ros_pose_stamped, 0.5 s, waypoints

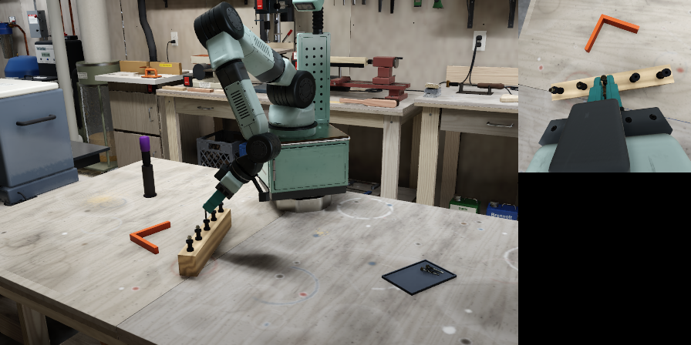R 268 -330 127, -29 -61 -74, -91 42 1, 11. Camera 1541 -449 627, -93 19 -31, 21 98 -3
pose: {position: {x: 0.2685, y: -0.3298, z: 0.1274}, orientation: {x: 0.503, y: -0.785, z: 0.192, w: 0.307}}
gripper: {position: 0.0106}

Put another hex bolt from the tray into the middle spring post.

pose: {position: {x: 0.2684, y: -0.3286, z: 0.1233}, orientation: {x: 0.503, y: -0.785, z: 0.192, w: 0.307}}
gripper: {position: 0.0000}
